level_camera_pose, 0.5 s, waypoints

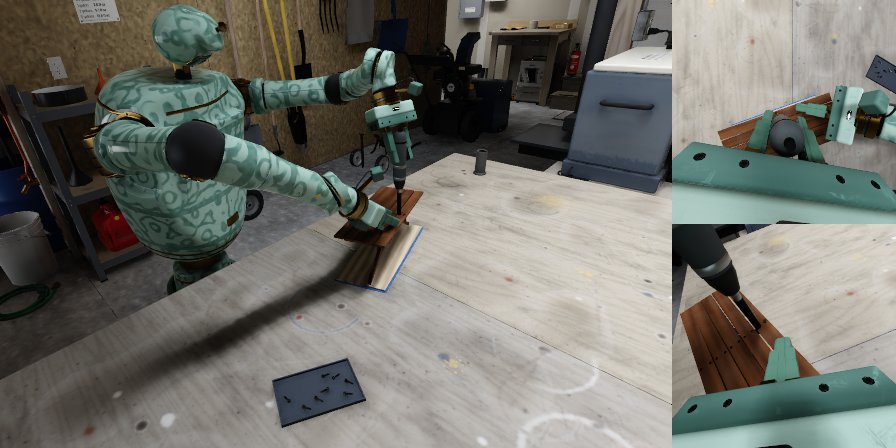R 108 462 835, 69 59 43, 53 -1 -85, 0. L 134 321 892, 22 91 -35, -85 0 -53, 31. Base. Camera 601, -3 48 87, 100 6 0
R527616459569559543553499415000 L534580473522591465415500447031 B500500500

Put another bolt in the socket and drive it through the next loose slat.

L534573473522591465415500447000
